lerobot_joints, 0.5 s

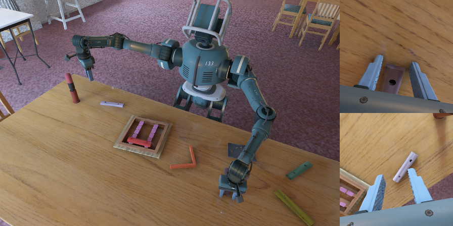R joints 120 79 -99 81 -87 111 32, 400 -539 1022, -1 1 -100, -49 -87 0, 39. L joints 80 37 -91 49 89 -79 -154, 599 358 774, 0 -1 -100, 24 -97 1, 46. Torso joints 307. Base. Camera 1164 308 1718, -67 -30 -67, -43 90 3
{"right_j1.pos": 120.3, "right_j2.pos": 78.8, "right_j3.pos": -99.0, "right_j4.pos": 80.6, "right_j5.pos": -87.4, "right_j6.pos": 111.3, "right_j7.pos": 31.6, "right_grip.pos": 36, "left_j1.pos": 80.1, "left_j2.pos": 37.1, "left_j3.pos": -91.1, "left_j4.pos": 48.9, "left_j5.pos": 88.8, "left_j6.pos": -79.4, "left_j7.pos": -154.4, "left_grip.pos": 42, "t1.pos": 307.5, "forward.pos": 0.0, "left.pos": 0.0, "turn_left.pos": 0.0}

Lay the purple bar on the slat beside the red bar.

{"right_j1.pos": 120.3, "right_j2.pos": 78.8, "right_j3.pos": -99.0, "right_j4.pos": 80.6, "right_j5.pos": -87.4, "right_j6.pos": 111.3, "right_j7.pos": 31.6, "right_grip.pos": 36, "left_j1.pos": 79.9, "left_j2.pos": 36.7, "left_j3.pos": -91.1, "left_j4.pos": 48.3, "left_j5.pos": 88.8, "left_j6.pos": -79.3, "left_j7.pos": -154.6, "left_grip.pos": 5, "t1.pos": 307.4, "forward.pos": -0.2, "left.pos": -0.1, "turn_left.pos": 0.0}
